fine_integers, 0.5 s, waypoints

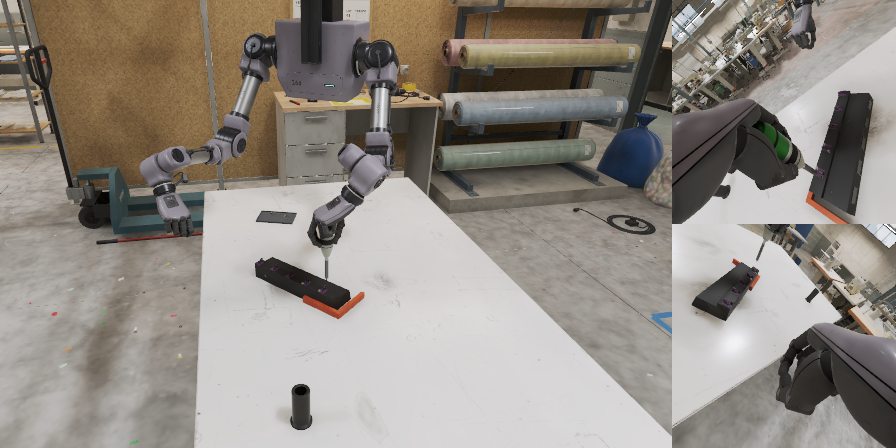R 579 -230 143, -1 -1 -100, 50 86 -1, 0, tips 15 41 108, 21 50 109, 5 44 70, -11 41 62, -27 38 56. L 566 231 217, -1 -3 -100, -54 84 -2, 29, tips 14 -24 124, 22 -68 125, 5 -68 125, -12 -43 56, -28 -40 51. Base. Camera 1614 621 831, -84 -29 -45, -34 94 2
57939,-23034,14294,-8206,-30288,99,0,1501,4138,10810,2110,4980,10912,500,4358,7029,-1149,4107,6169,-2720,3806,5631,56579,23109,21702,8701,-29973,347,2883,1435,-2426,12432,2236,-6820,12550,500,-6798,12549,-1178,-4292,5578,-2774,-4009,5056,0,0,0

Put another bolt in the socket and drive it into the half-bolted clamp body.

57965,-22993,14303,-8207,-30290,94,59,1535,4205,10786,2120,4900,10864,500,4358,7038,-1150,4105,6178,-2721,3804,5639,56537,23118,18928,8749,-30108,507,1365,1855,-5517,11335,2236,-5320,12050,400,-5194,11844,-1158,-4295,5573,-2752,-4017,5050,0,1,0
